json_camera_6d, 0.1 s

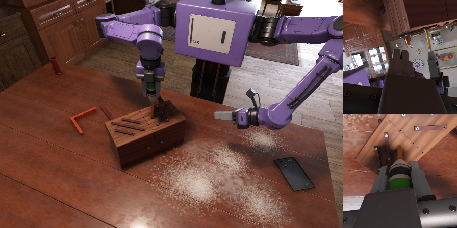R -74 -81 811, -3 73 69, -99 -11 6, 37. L 185 6 843, -82 -2 58, -57 17 -80, 2. Base. Camera 785, 3 -72 -69
{"right": {"position": [-0.074, -0.081, 0.811], "rotation": [-0.119, 0.679, -0.724, -0.992, -0.107, 0.064], "gripper": 0.037}, "left": {"position": [0.185, 0.006, 0.843], "rotation": [0.081, 0.985, 0.150, -0.573, 0.169, -0.802], "gripper": 0.002}, "base": [0.000, 0.000, 0.000]}

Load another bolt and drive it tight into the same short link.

{"right": {"position": [-0.074, -0.078, 0.813], "rotation": [-0.120, 0.680, -0.723, -0.992, -0.105, 0.065], "gripper": 0.027}, "left": {"position": [0.138, -0.021, 0.844], "rotation": [0.104, 0.883, 0.457, -0.500, 0.444, -0.743], "gripper": 0.000}, "base": [0.000, 0.000, 0.000]}
